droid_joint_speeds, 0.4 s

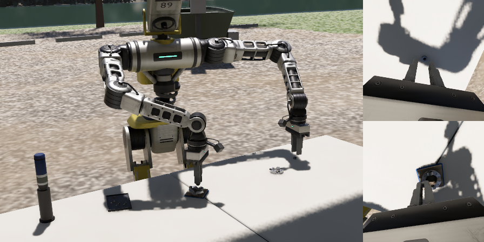R joints 73 8 -102 72 -101 72 14, 457 -2 803, 0 0 -100, 80 -60 0, 7. L joints 60 87 -97 99 -98 54 -76, 308 481 797, 0 0 -100, -100 1 0, 28. Torso joints 441. Base. Camera 1839 -477 1435, -92 28 -27, 30 95 -3

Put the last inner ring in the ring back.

[-0.03, -0.01, -0.01, -0.06, -0.01, -0.03, -0.03, 1.00, -0.09, -0.09, -0.05, -0.13, 0.00, -0.14, -0.02, 0.74, 0.000, 0.000, 0.000, 0.000]
